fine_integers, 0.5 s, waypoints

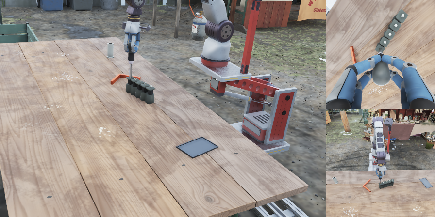R 841 37 988, 3 -1 -100, 64 77 1, 0, tips 20 -6 143, 18 10 143, -18 12 144, -18 -11 145. Base. Camera 1535 1700 1544, -43 -79 -44, -89 44 7
84117,3747,98802,10637,29231,62,12,1995,-608,14258,1842,1004,14338,-1842,1204,14438,-1842,-1128,14480,0,0,0

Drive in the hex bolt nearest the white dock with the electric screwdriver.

83823,4602,103850,10690,29364,-53,0,1785,1812,12690,1842,-2879,11742,-1842,-2859,11620,-1842,3143,11454,0,0,0
